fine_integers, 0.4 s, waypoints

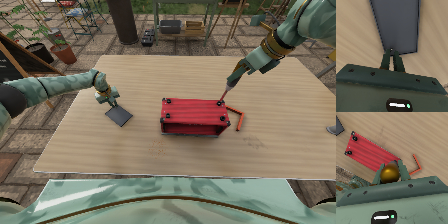R 468 -242 322, 27 22 -94, 63 -78 0, 34. L 550 330 30, 0 0 -100, -49 87 0, 11. Base. Head 0 57. Camera 140 0 592, 54 0 -84, 0 -100 0
46839,-24164,32186,-28049,-9973,-5067,3377,55045,32995,2981,-7997,30351,-46,1111,0,0,0,5,9963

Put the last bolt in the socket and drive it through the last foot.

46814,-24163,32286,-28049,-9973,-5074,2381,54362,32518,2393,-7994,30352,-48,1111,-1,-2,0,9,9962
